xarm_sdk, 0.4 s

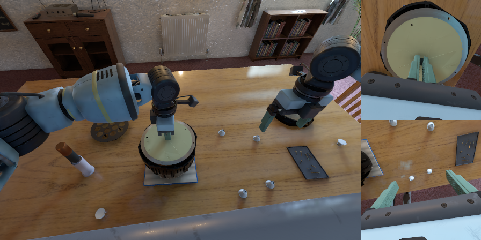R 405 -350 263, -1 -1 -100, 0 -100 1, 110. L 466 -4 186, -1 0 -100, -100 6 1, 8. Base. Camera 153 -10 621, 65 -8 -75, -12 -99 0
right.set_servo_cartesian([405.1, -349.7, 262.8, 179.6, 0.3, 0.0])
right.set_gripper_position(850)
left.set_servo_cartesian([465.5, -4.0, 186.4, 179.5, 0.1, -93.5])
left.set_gripper_position(59)
base.move(0.0, 0.0, 0.0)

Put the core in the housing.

right.set_servo_cartesian([404.8, -349.7, 263.0, 179.7, 0.3, 0.0])
left.set_servo_cartesian([465.0, -3.9, 184.1, 179.4, 0.1, -93.5])
left.set_gripper_position(0)
